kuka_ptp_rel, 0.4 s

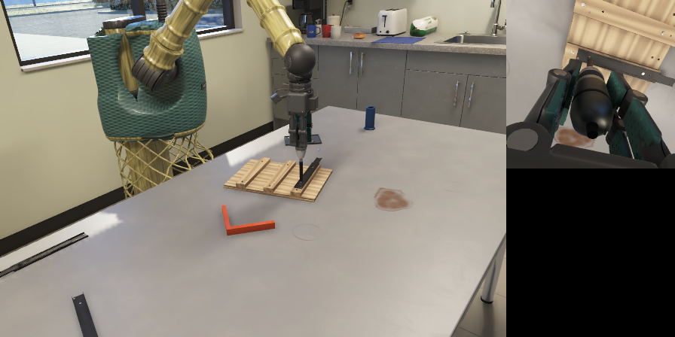R joints 139 7 -37 94 25 -52 -37, 702 -587 940, 0 2 -100, 21 98 2, 33. Torso joints 529. Base. Camera 831 -1717 1374, -22 88 -42, 98 21 -6

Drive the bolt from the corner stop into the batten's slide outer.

PTP_REL {A1 0.07, A2 0.07, A3 -0.01, A4 0.19, A5 -0.02, A6 0.15, A7 -0.11}
GRIP(23.3)
